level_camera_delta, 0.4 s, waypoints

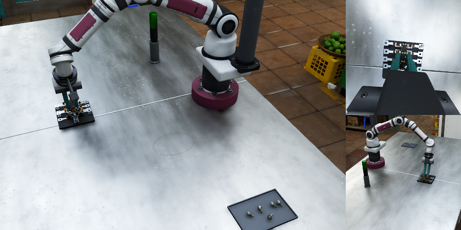R -340 685 898, -13 94 32, 93 0 37, 16. Camera 728, 0 63 77, 100 0 0

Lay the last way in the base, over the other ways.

R499507500500500500484
